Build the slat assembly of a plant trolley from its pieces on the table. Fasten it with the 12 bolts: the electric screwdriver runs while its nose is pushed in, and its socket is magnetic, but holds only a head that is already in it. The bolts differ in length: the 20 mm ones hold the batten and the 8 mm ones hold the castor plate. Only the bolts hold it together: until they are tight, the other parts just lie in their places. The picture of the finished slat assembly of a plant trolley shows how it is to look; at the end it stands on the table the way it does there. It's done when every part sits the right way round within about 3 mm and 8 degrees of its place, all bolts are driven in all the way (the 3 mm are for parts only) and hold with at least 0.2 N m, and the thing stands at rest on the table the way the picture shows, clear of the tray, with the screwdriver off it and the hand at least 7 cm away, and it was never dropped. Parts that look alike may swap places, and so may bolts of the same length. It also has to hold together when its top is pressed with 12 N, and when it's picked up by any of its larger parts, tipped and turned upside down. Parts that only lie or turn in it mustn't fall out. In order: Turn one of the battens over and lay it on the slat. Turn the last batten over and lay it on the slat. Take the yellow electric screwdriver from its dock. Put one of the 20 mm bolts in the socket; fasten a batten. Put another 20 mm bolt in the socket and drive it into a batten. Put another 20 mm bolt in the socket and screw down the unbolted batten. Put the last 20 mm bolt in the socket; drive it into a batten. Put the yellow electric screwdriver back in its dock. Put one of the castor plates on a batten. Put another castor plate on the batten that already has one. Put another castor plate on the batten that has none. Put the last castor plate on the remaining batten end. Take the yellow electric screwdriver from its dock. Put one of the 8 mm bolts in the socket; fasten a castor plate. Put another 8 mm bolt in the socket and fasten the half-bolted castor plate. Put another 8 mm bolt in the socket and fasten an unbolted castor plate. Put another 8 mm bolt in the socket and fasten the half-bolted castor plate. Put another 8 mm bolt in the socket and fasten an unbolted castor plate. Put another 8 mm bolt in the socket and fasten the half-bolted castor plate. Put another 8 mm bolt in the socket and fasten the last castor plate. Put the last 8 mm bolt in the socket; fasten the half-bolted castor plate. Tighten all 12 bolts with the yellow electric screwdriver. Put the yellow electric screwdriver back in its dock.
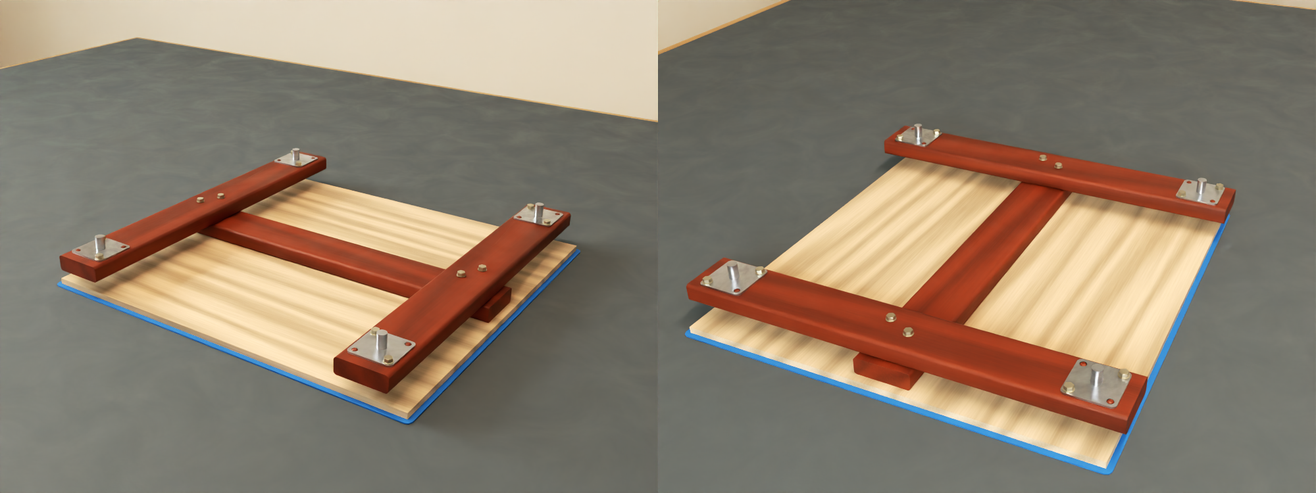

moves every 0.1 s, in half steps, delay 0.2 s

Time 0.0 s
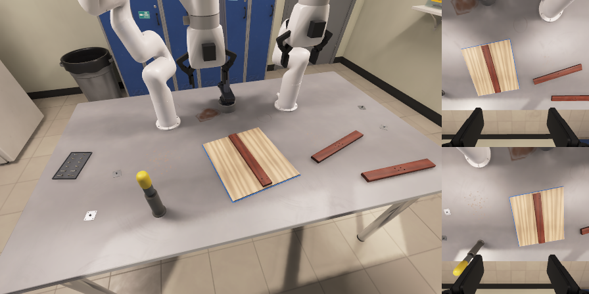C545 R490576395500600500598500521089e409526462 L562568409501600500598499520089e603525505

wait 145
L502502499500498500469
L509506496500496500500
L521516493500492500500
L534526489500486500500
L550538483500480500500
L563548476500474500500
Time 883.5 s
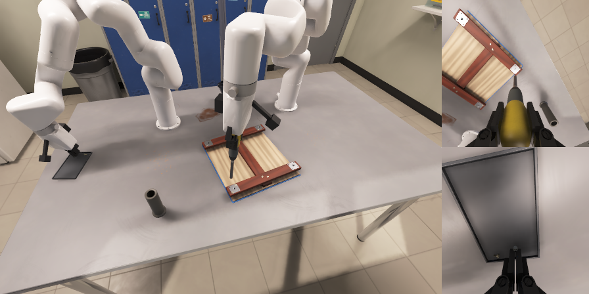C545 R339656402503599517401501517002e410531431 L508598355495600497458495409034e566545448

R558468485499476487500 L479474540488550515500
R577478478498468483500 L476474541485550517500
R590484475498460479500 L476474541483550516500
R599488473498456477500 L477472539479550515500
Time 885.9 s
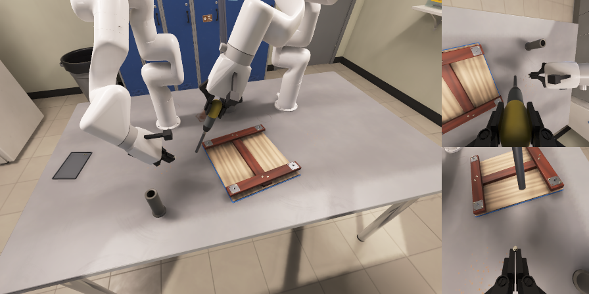C545 R455636373557580520518512402002e429524446 L495589378460591488409458491034e580527473

R543492495491492493500
R529496502
R516498502
R508498502
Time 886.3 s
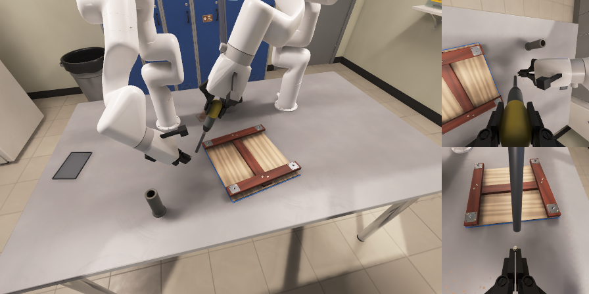C545 R468634371561577520530501405002e431525444 L495589378460591488410458491034e580527473

R502498501498500499500
hold
hold
hold
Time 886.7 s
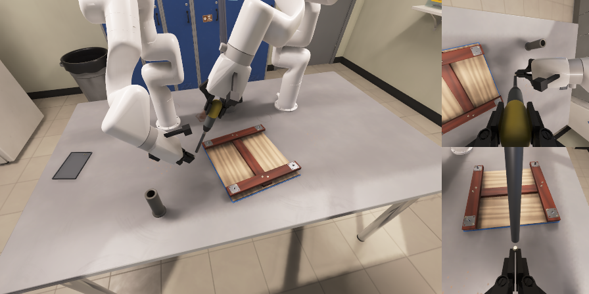C545 R470634371561577519530500405002e431524445 L495589378460591488410458491034e580527473

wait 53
L498500499
L496502499
L494508500
L492512500
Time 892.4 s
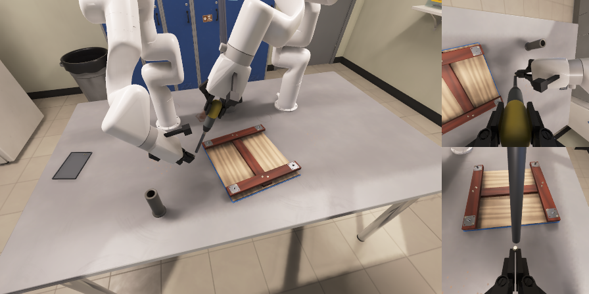C545 R470634371561577519530500405002e431524445 L494589378460591488410458491034e580527472

L492516500
R500498500 L494514498
L496508499
L498502499
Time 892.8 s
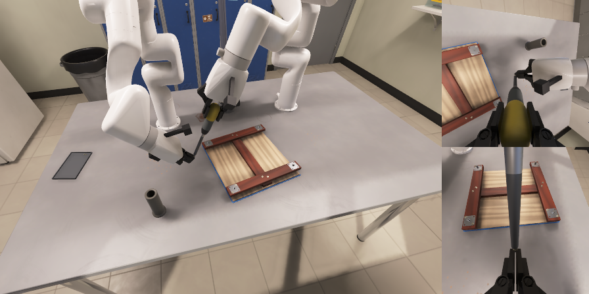C545 R470634371561577519530500405002e431524445 L493592378460591488409459491034e579528471

L498500499
hold
hold
hold
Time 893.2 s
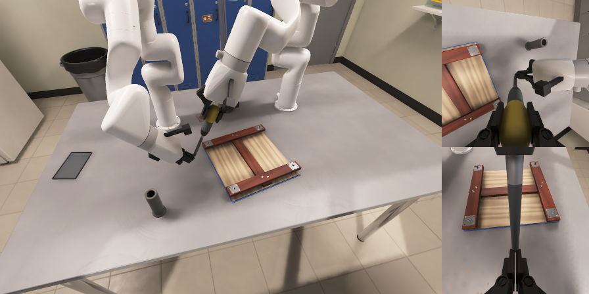C545 R470634371561577519530500405002e431524445 L492593378460591488409459491034e578528471

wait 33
L500500500501498502500
L500500500505488504500
L498500501511474505500
L498500501519458505500
L498500501525446507500
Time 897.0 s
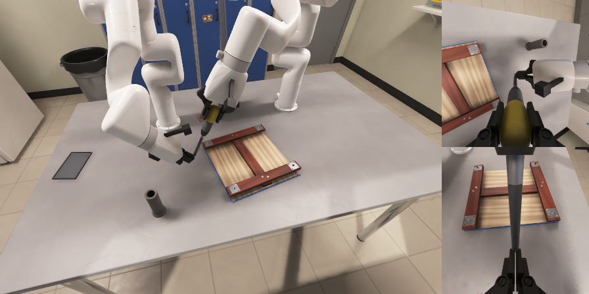C545 R470634371561577519530500405002e431524445 L493593378459591488410458487034e578528471

L498500499526438509500
L500500500528436510500
L500498500528436510500
L498498499526438509500
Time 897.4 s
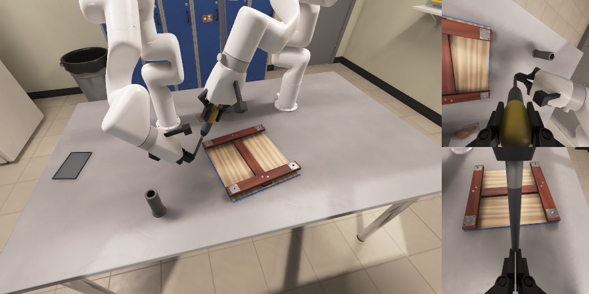C545 R470634371561577519530500405002e431524445 L492593378460591487426460447034e578528471

L498498499528438510500
L500500500528438510500
L498500499521454508500
L498500499513472504500
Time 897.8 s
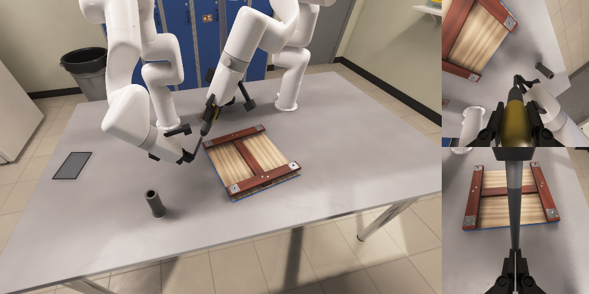C545 R470634371561577519530500405002e431524445 L492593377460591487464471411034e578528471

hold
L500502500499500502500
hold
L498500501498502499500
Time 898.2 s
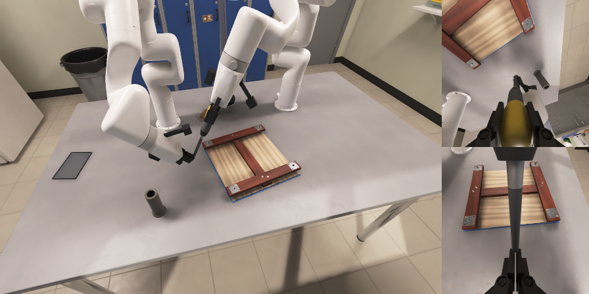C545 R470634371561577519530500405002e431524445 L492593377460591487487481403034e577528471

hold
hold
hold
hold
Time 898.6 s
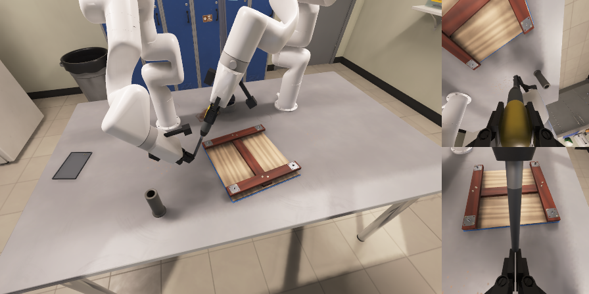C545 R470634371561577519530500405002e431524445 L492593377461591487486480403034e577528472

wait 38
R502500501500500500514
R502500501500500500503
hold
R496500499 L501496498
R492502498 L504492499
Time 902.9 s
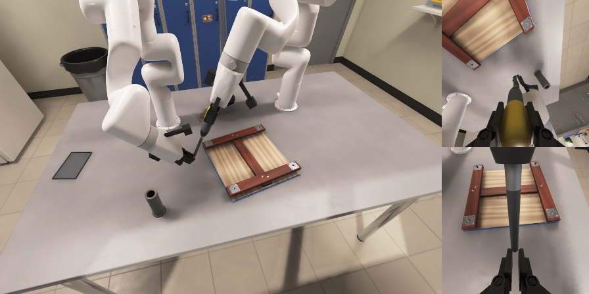C545 R470634371561577519530500405014e431524445 L492594378461591487486480403034e577528471

R483502495502502501500 L512488501500502500500
R472504495504504501500 L518486503499504498500
R456506500509510505500 L535488501497508495500
R442508509516516509500 L551494502496512493500
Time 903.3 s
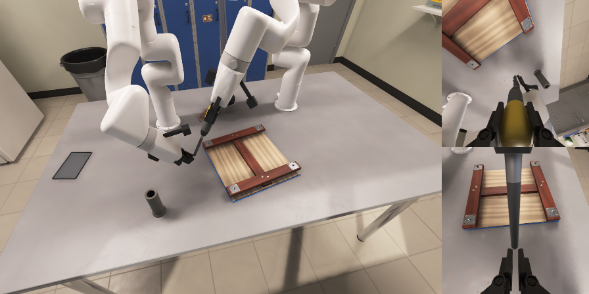C545 R469634371561577520530501405008e431524445 L493593378460591487485480403034e578528472

R427510515523524513500 L572500501497518489500
R418512521529530516492 L585508507496526484500
R410512527532536519500 L598512504495528482500
R409510531533540524500 L601510503497530482500
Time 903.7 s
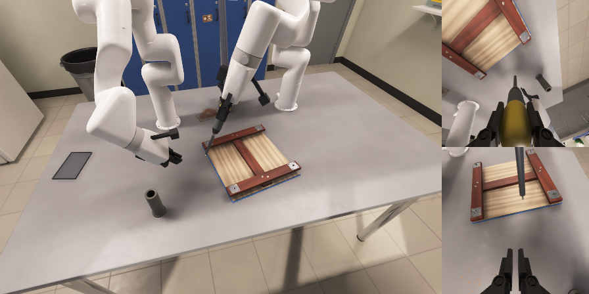C545 R457635372559578521517513402008e430524444 L503592378465593489474479406034e581526475

R404512532535544524500 L605512504497532482500
R405512530535544524500 L604512506497532482500
R400512531534544526500 L604516508498532483500
R403510529532542526500 L600516505498532483500
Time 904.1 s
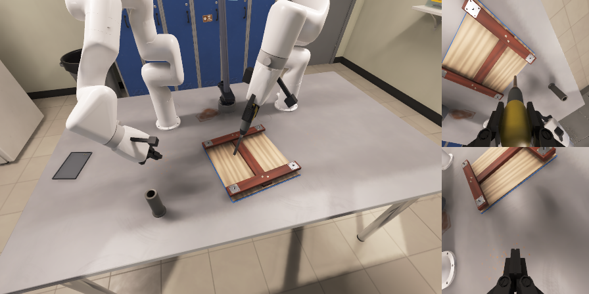C545 R437638378553581524485537408000e427524446 L525595379475597492451480415034e585524480

R404510532530542525500 L603516503500532484500
R402510531530544527500 L600512505503532482500
R402510533527546528500 L601512503502530484500
R406512534527544528500 L587514501502528486500
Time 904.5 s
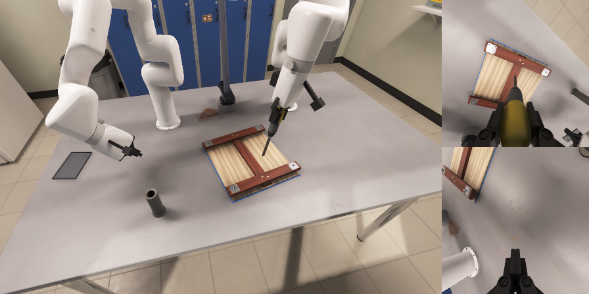C545 R416640385546584528449551431000e425525445 L547598381486599496430487430034e588524484

R401510535527546530500 L574522502501524488500
R402510533525546530500 L553524502502518492500
R402510533523546529500 L532526503502510494500
R400510531523546529500 L516526502501504496500
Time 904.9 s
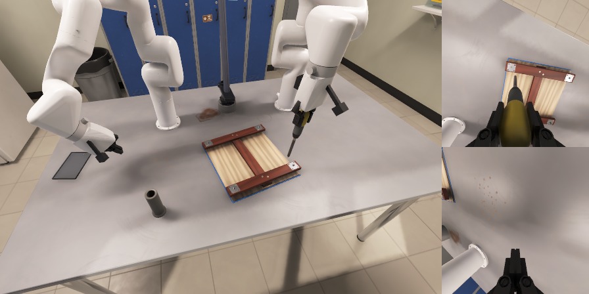C545 R395643392538587531420548464000e422525443 L567602381497600499416497446034e590524485

R402510531521546531500 L504522501
R402512533520548532500 L502514499
R407514530519546530500 L500508500
R412518528517544530500 L500502500
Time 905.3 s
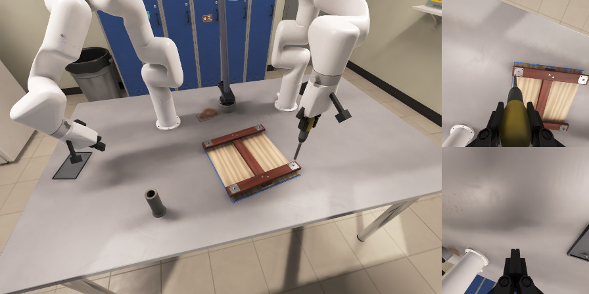C545 R373645399531589533405531503000e418527437 L572608382500600500413500450034e590524484

R427520524514536525500 L498500499
R440524521511528520500
R461528512506518514500
R476528506502510509500
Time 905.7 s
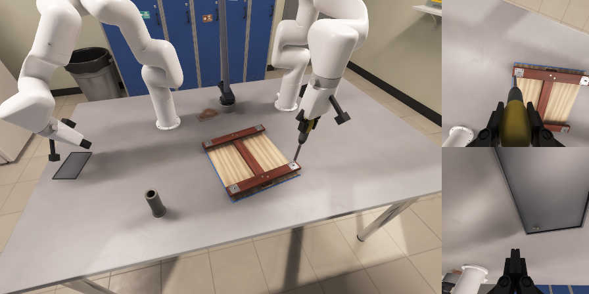C545 R354649405523590536408509537000e413531430 L572609382499600500413500450034e590524484

R489526501501506504500
R498522501
R501516498
R499510498
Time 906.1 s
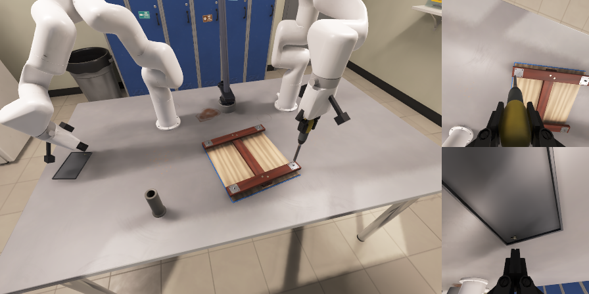C545 R348655407521590537412501547000e410535425 L572609382499600500413500450034e590524484

R497506495
R498504493
R496502493
R494500490
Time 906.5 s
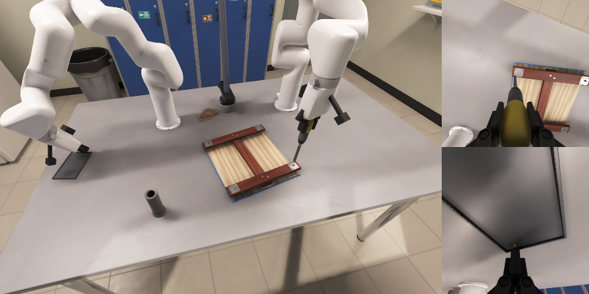C545 R348657406521591537412501547000e410536423 L572609382499600500413500450034e590524484

R492500490
R493500488
R493498488
R493496488
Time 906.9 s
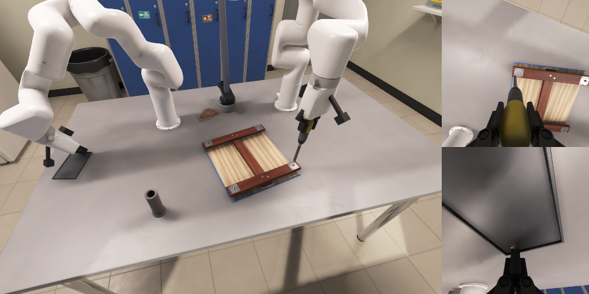C545 R346658404521591537412501547000e409537422 L572609382499600500413500450034e590524484

R498496493
R497494495
R497492495
R499492498
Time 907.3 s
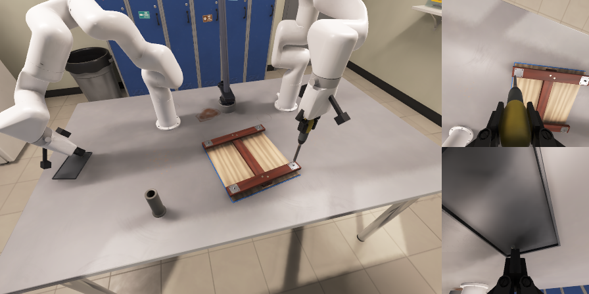C545 R345657402521591537412501547000e408538421 L572609382499600500413500450034e590524484

R500494500
R500496500
hold
hold
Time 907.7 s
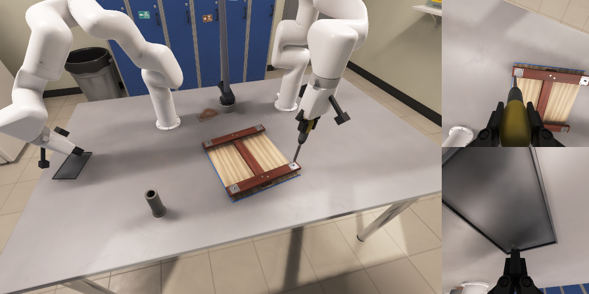C545 R345655401521591537412501547000e409537421 L572609382499600500413500450034e590524484

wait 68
R500496500
R502492501499500502500
R503488503497504503500 L502500501
R509486507495508505514 L502502501
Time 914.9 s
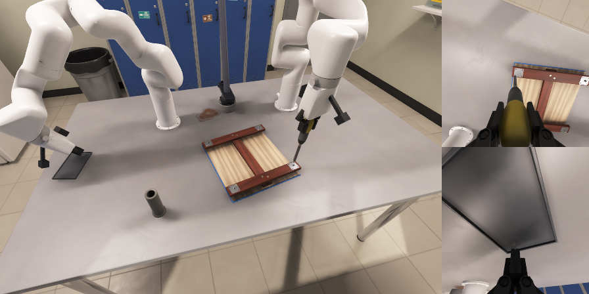C545 R345655401520591537412501547000e409537421 L572609382499600500413500450034e590524484

R514480510491516510509 L502504501
R520480512486522513500 L500504500
R522484517482526514500 L500504500
R524490517482528514500 L500502500
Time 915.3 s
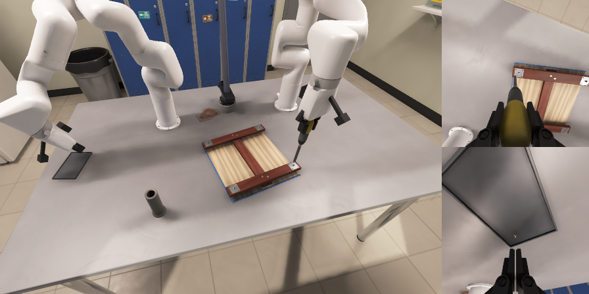C545 R347651403518594530416499555007e412533427 L572610382499600500413499450034e590524484

R521498514485524510500
R516504511488520507500 L500500500
R513510506491512504500
R505512504495506503500
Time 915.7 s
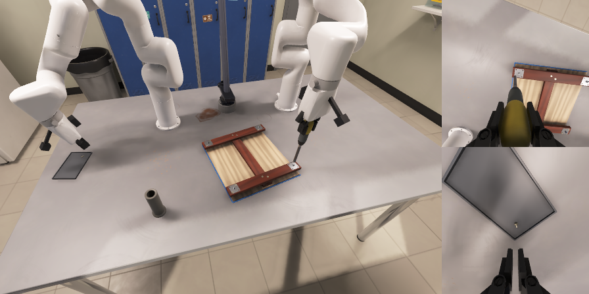C545 R352650406514598515428500570008e416527440 L572611382499600500413500450034e590524483

R501512502
hold
R500502500
hold
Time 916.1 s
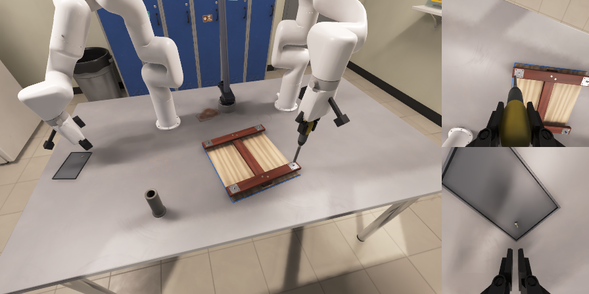C545 R353652407513598512431501573008e417526442 L572611382499600500413500450034e590524483

hold
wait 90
R496502499501496498500
R491502495503492497500 L500500500
R488506491507486496500 L500502500
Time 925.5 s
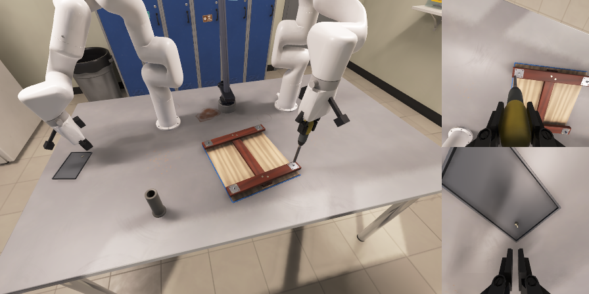C545 R353652407513598512431501572008e417526442 L572611382499600500413500450034e590524483

R482508489508482494500 L499504502
R482514489508480492500 L498502501
R480516490508482494500
R490518491505486495500 L496500499
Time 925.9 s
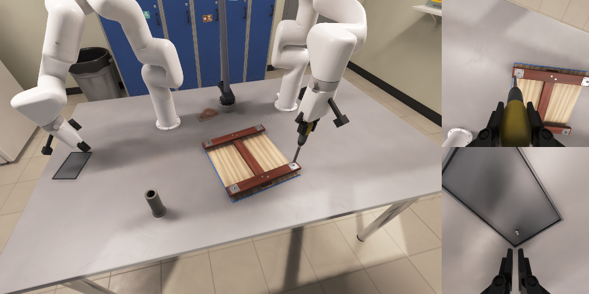C545 R350654405516597518423500564008e415529436 L572611382499600500413499450034e590524483

R493518496503492497500 L499498498
R494514498 L501498498
R501512498 L502498499
R500508500 L504498501
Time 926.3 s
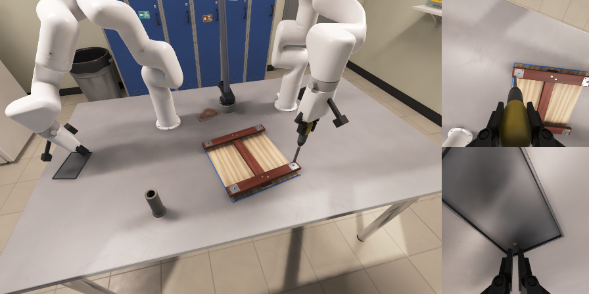C545 R347657404517596523418501557008e412532428 L572611382500600500413500450034e590524483

hold
R502502499 L501498502
R502502501 L499500502
hold
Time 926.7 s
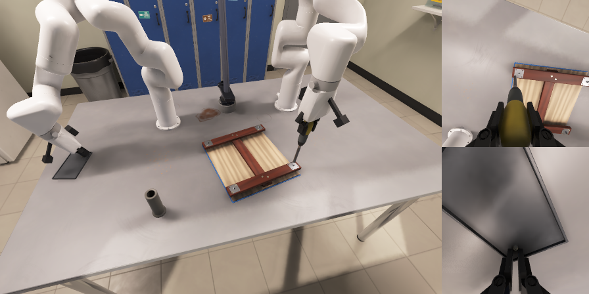C545 R348659403517596523418501557008e411533427 L572611382499600500413499450034e590524483

L498502499
R500496500502500501497 L500506500
L500510500
R498504499500500500500 L499514502
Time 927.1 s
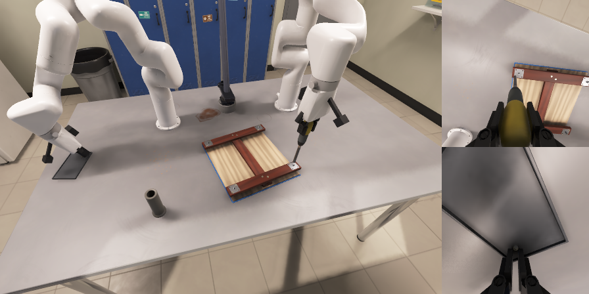C545 R348659403517596523418501557008e411533427 L572611382499600500413499450034e590524483

R500506500
L501512502
L501512502
hold
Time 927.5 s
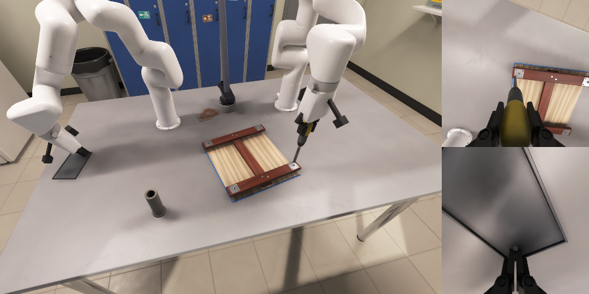C545 R347659403517596524418500557003e411533427 L572612382500600500413500450034e590524483

hold
R502502501500500500506 L499512502
hold
L499512502
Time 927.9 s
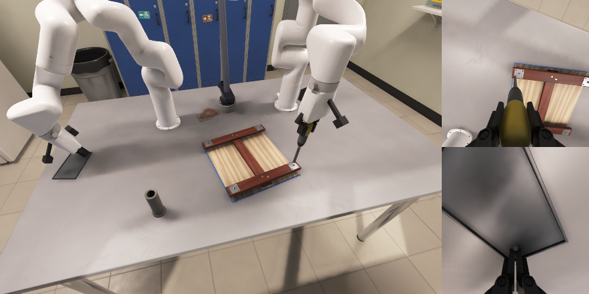C545 R348659403517596524418500557002e411533427 L572612382499600500413499450034e590524483

L501512502
R502498501501500498496
L501512502
R498502499
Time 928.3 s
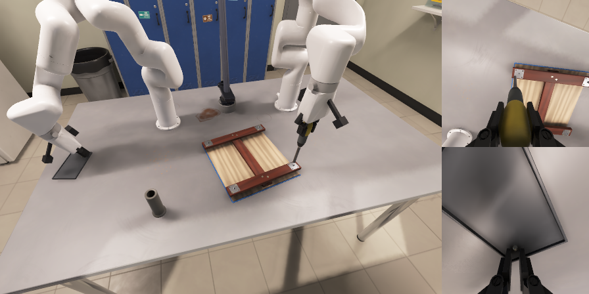C545 R348659403517596524418500557012e411533427 L572613382499600500413500450034e590524483

hold
R500502500 L501512504
hold
L501512502
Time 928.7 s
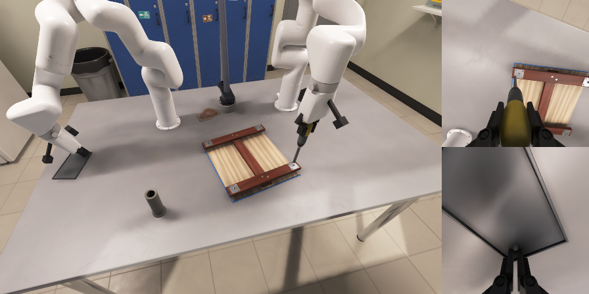C545 R348659403517596524418501557006e411533427 L572613382499600500413499450034e590524483

hold
L499512502
hold
hold
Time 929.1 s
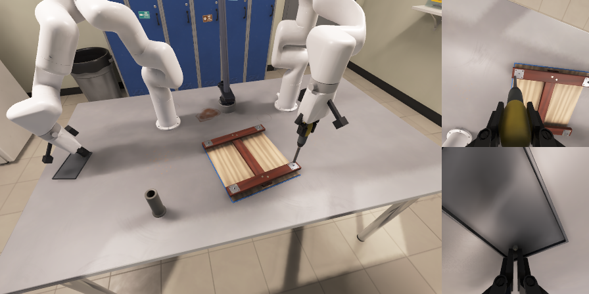C545 R348659403517596524418501557006e411533427 L572613382499600500413499450034e590524483

hold
L501512502
hold
hold
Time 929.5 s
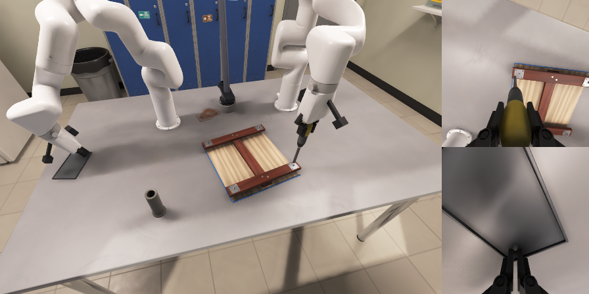C545 R348659403517596524418501557006e411533427 L572613382500600500413500450034e590524483

hold
hold
hold
hold
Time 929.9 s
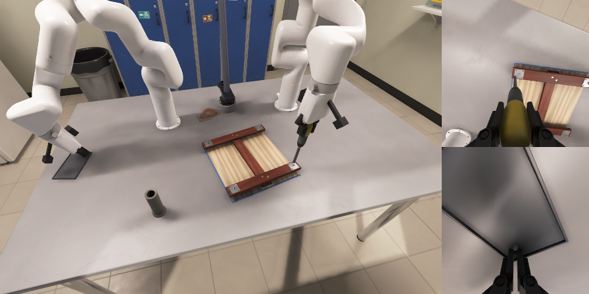C545 R348659403517596524418501557006e411533427 L572613382499600500413499450034e590524483

hold
hold
hold
hold
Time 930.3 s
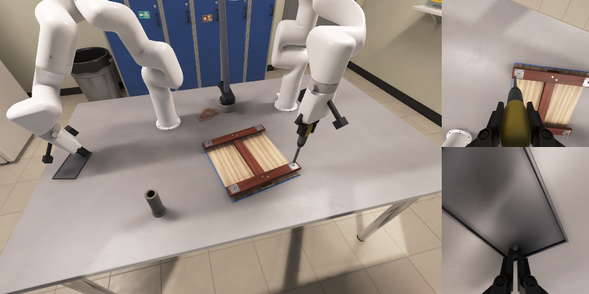C545 R348659403517596524418501557006e411533427 L572613382499600500413499450034e590524483

hold
hold
hold
hold
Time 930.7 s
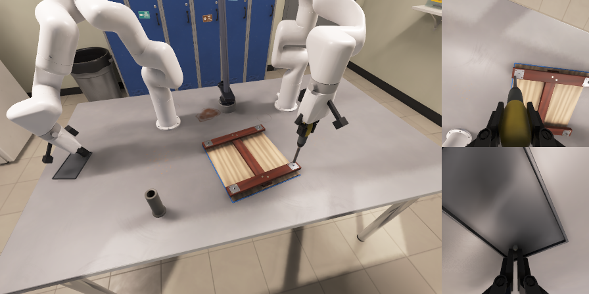C545 R348659403517596524418501557006e411533427 L572613382499600500413499450034e590524483

hold
hold
hold
hold
